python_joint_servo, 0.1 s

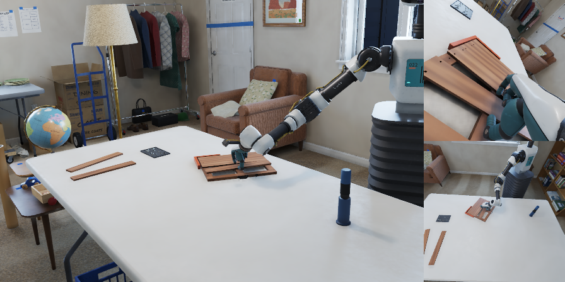R joints 7 48 58 11 -95 120, 222 -711 15, -9 -8 -99, -76 -64 13, 28, tips 16 17 107, 16 77 107, 7 44 65, -10 42 58, -22 41 52. Torso joints 351. Base. Camera 1903 -66 692, -87 -40 -29, -40 91 -4
arm.servo_j([0.120, 0.839, 1.017, 0.198, -1.663, 2.095])
arm.gripper.move(0.028)
arm.move_thumb(0.016, 0.017, 0.107)
arm.move_index(0.016, 0.077, 0.107)
arm.move_middle(0.007, 0.044, 0.065)
arm.move_ring(-0.010, 0.042, 0.058)
arm.move_little(-0.022, 0.041, 0.052)
torso.move(0.351)
base.move(0.000, 0.000, 0.000)

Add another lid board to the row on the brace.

arm.servo_j([0.143, 0.841, 0.970, 0.206, -1.663, 2.106])
arm.gripper.move(0.029)
arm.move_middle(0.007, 0.044, 0.070)
arm.move_ring(-0.010, 0.041, 0.062)
arm.move_little(-0.021, 0.040, 0.057)
